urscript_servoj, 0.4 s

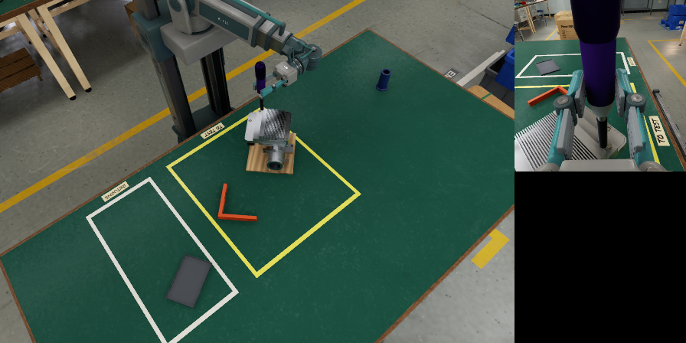R joints -20 79 31 31 -86 -109 -78, 532 -51 262, 0 -100 0, -100 0 0, 28. Torso joints 635. Base. Camera 1282 -608 1185, -45 31 -84, 62 78 -5
servoj([-0.3496, 1.3743, 0.031, 0.031, -1.4957, -1.9088, -1.3611])
rq_move(179)
set_torso([0.635])
set_base([0.000, 0.000, 0.0000])

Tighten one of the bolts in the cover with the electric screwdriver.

servoj([-0.3496, 1.3684, 0.027, 0.027, -1.4944, -1.9087, -1.3548])
rq_move(255)
